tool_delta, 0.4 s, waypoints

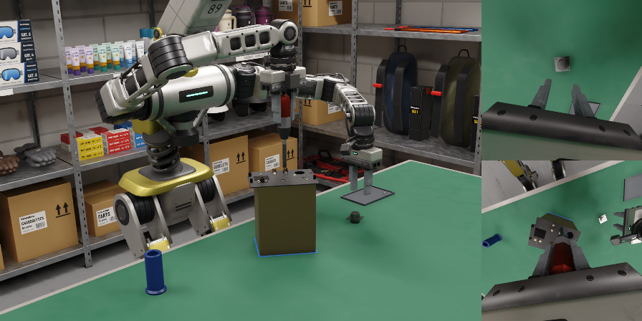R 97 329 1416, 0 100 0, 81 0 59, 33. L 316 565 1518, 0 100 0, -59 1 81, 40. Base. Camera 1420, -1 30 95, 100 4 0

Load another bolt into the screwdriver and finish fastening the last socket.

R499501498500500500490 L500500500500501500500 B500500500
